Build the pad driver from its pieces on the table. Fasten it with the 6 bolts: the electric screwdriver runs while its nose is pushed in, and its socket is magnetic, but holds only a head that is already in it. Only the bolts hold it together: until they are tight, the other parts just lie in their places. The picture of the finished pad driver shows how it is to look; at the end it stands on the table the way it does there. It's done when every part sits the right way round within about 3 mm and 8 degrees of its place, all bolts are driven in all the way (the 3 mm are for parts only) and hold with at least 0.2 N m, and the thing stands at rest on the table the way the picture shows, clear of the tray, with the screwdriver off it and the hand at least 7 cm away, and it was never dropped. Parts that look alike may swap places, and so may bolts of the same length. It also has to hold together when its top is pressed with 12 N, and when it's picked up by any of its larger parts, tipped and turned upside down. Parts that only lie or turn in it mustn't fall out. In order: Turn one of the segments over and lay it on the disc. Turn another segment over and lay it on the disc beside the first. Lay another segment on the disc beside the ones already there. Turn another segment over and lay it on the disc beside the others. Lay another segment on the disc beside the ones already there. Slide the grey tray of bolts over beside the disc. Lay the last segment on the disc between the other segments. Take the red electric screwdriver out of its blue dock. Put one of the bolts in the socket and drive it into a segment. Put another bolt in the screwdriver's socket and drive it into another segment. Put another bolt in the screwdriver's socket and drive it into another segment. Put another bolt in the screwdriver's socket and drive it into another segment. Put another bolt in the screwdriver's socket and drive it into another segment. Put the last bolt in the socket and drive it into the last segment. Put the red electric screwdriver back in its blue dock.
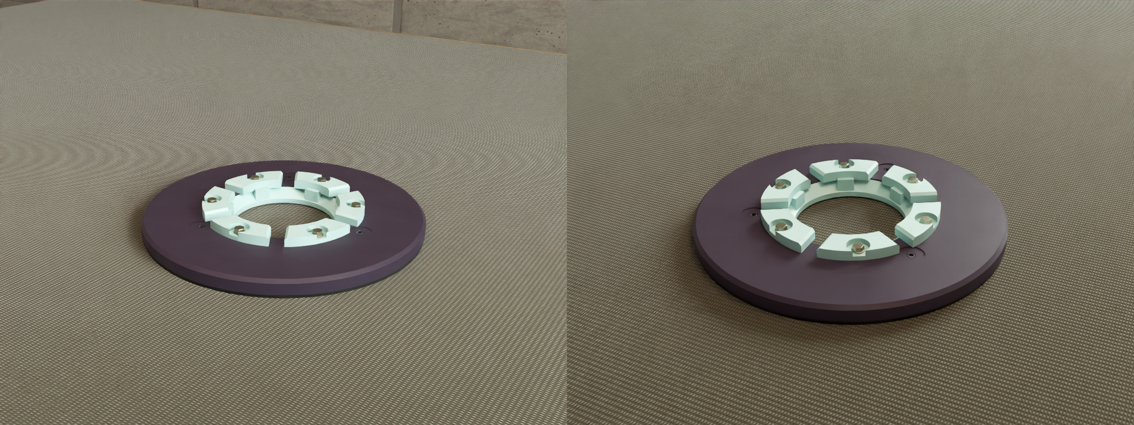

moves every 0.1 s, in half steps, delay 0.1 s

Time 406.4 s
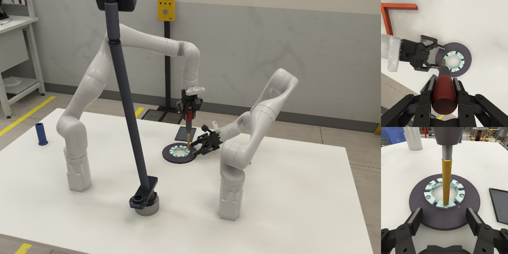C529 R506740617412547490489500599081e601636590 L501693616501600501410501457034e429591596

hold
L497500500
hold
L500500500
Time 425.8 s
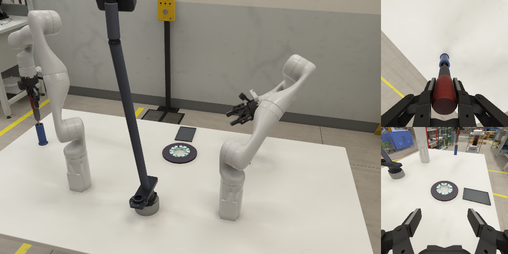C529 R550698622412547490489500599085e607613568 L311691635499600500566500425034e362577584

L500524500
L500516500
L500512500
L500506500
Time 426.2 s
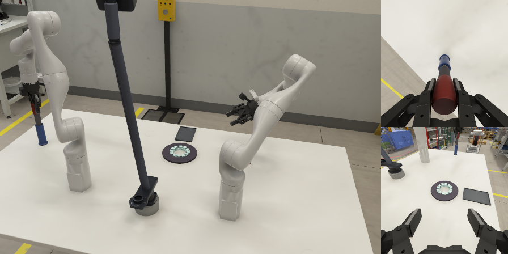C529 R550698622412547490489500599085e607613568 L311697635499600500566501425034e360578587

hold
hold
L501500502
hold
hold
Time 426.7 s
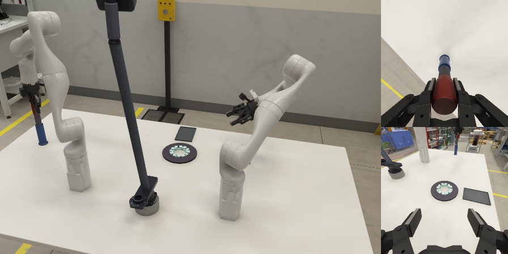C529 R550698622412547490489500599085e607613568 L311697635499600500566501425034e360578587

hold
L500500500
L500502500500500500522
hold
hold
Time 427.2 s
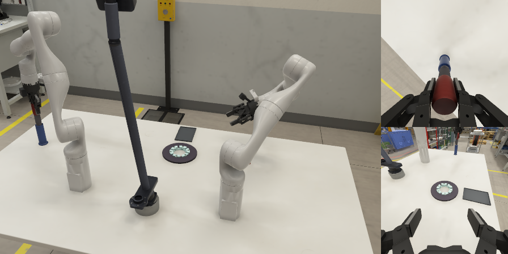C529 R550698622412547490489500599085e607613568 L311697635499600500566501425044e360578587

hold
L500492500
L500476500
L500448500
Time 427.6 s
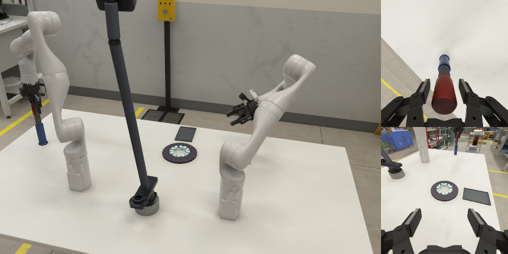C529 R550698622412547490489500599085e607613568 L311695635499600500566501425056e360578586

L500420500
L500406500
L499414498
L499432498
